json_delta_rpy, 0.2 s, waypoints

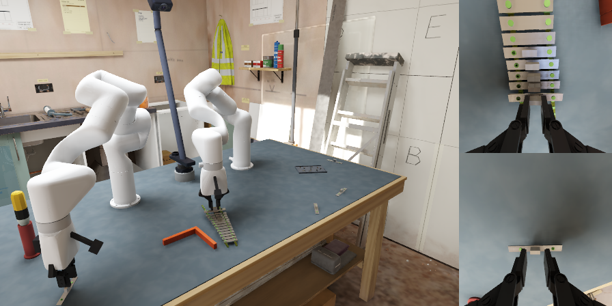R 486 -642 56, 0 1 -100, 81 -59 0, 27. L 393 -92 47, 0 0 -100, -43 -90 0, 17. Camera 1304 -710 613, -75 58 -31, 61 79 -2

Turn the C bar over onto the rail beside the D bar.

{"left": {"position": {"x": -0.3, "y": -0.9, "z": -6.0}, "rotation": {"roll": -0.1, "pitch": 0.0, "yaw": 0.0}, "grip": 0.10}}
